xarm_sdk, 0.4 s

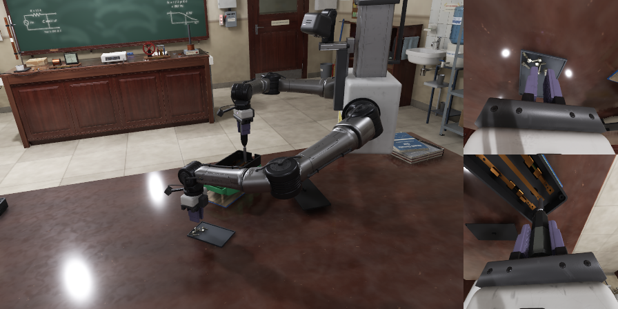R 499 -7 239, 0 -1 -100, 55 -84 0, 29. L 615 415 64, 1 1 -100, -30 -95 -2, 14. Base. Camera 248 1432 779, 19 -89 -41, -98 -19 -6
right.set_servo_cartesian([499.3, -7.1, 239.4, 179.8, 0.4, 33.2])
right.set_gripper_position(262)
left.set_servo_cartesian([614.7, 415.0, 63.5, -179.1, -0.3, -17.7])
left.set_gripper_position(126)
base.move(0.0, 0.0, 0.0)

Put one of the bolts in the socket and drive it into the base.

right.set_servo_cartesian([499.4, -7.2, 230.4, 179.9, 0.2, 33.2])
right.set_gripper_position(3)
left.set_servo_cartesian([614.0, 415.3, 63.3, -179.1, -0.3, -17.7])
